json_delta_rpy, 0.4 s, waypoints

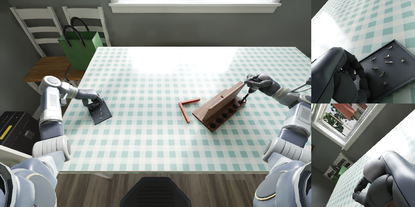R 577 -435 174, 18 98 -1, 98 -18 -2, 0, tips 16 22 124, 21 28 114, 6 42 76, -10 38 75, -22 36 73. L 531 328 -1, -11 -16 -98, -48 87 -9, 0, tips 18 -38 105, 20 -51 108, 7 -44 69, -10 -40 61, -21 -39 56. Base. Head 0 53. Camera 107 0 598, 60 0 -80, 0 -100 0

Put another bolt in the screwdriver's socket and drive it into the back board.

{"right": {"position": {"x": -1.5, "y": -0.1, "z": 4.5}, "rotation": {"roll": 0.1, "pitch": 0.0, "yaw": 1.9}, "thumb": {"thumb_x": 6.5, "thumb_y": 23.4, "thumb_z": -6.1}, "index": {"index_x": 3.9, "index_y": -17.6, "index_z": -16.6}, "middle": {"middle_x": 0.0, "middle_y": 0.4, "middle_z": -3.5}, "ring": {"ring_x": -0.2, "ring_y": 2.5, "ring_z": -8.3}, "little": {"little_x": 1.0, "little_y": 2.9, "little_z": -13.8}}, "left": {"position": {"x": 0.9, "y": -0.9, "z": 14.5}, "rotation": {"roll": -0.1, "pitch": 0.1, "yaw": 0.0}, "thumb": {"thumb_x": -0.1, "thumb_y": -2.0, "thumb_z": -0.4}, "index": {"index_x": 0.3, "index_y": 2.7, "index_z": -2.3}, "middle": {"middle_x": 0.0, "middle_y": 0.0, "middle_z": -2.0}, "ring": {"ring_x": 0.0, "ring_y": -1.0, "ring_z": -1.6}, "little": {"little_x": 0.0, "little_y": -1.0, "little_z": -1.7}}}
